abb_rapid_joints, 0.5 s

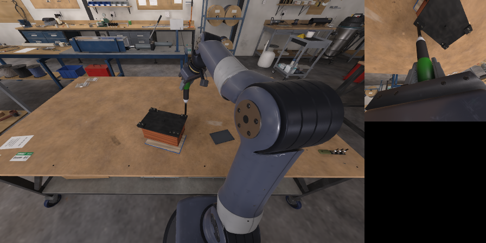R joints -9 20 64 16 71 -33, 571 139 391, 38 32 -87, -64 77 0, 35. Torso joints 430. Base. Head 0 45. Camera 22 154 698, 70 0 -71, 0 -100 0
MoveAbsJ [-9.0,19.6,64.1,15.8,70.7,-32.8], vmax, fine, tool0;
g_MoveTo 35.1;
Set_torso [430.0];
Set_base [0.0,0.0,0.0];
Set_head [0.0,45.4];

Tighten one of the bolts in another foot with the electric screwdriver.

MoveAbsJ [-8.9,19.5,66.8,16.0,68.2,-33.6], vmax, fine, tool0;
g_MoveTo 0.3;
Set_base [-0.1,0.1,0.0];
